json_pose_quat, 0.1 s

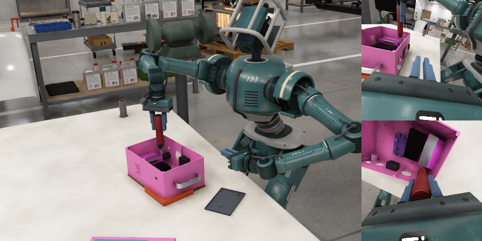R 456 -129 191, 1 1 -100, 50 -87 0, 34. L 351 135 135, -9 -99 -9, -100 9 0, 9. Base. Camera 1348 1114 833, -58 -72 -38, -76 64 -5
{"right": {"position": [0.456, -0.129, 0.191], "rotation": [0.004, -0.966, -0.259, -0.009], "gripper": 0.034}, "left": {"position": [0.351, 0.135, 0.135], "rotation": [0.496, 0.498, -0.545, 0.456], "gripper": 0.009}, "base": [0.000, 0.000, 0.000]}

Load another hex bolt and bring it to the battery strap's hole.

{"right": {"position": [0.456, -0.129, 0.187], "gripper": 0.000}, "left": {"rotation": [0.497, 0.498, -0.544, 0.457]}}
